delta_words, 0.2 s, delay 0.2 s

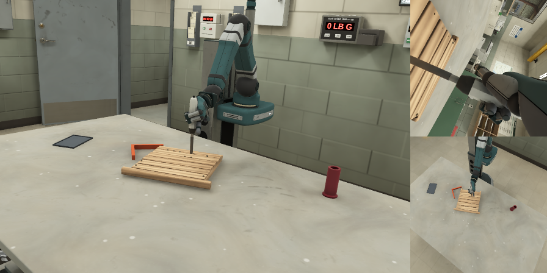R -74 331 1244, -84 34 -42, 41 -10 -90, 0, tips 65 96 79, 21 32 68, 4 34 60. Base. Camera 501, 2 29 96, 100 -6 0

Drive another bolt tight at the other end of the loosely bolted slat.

R down 2 tipaway 0t499500501i501502495m501505494
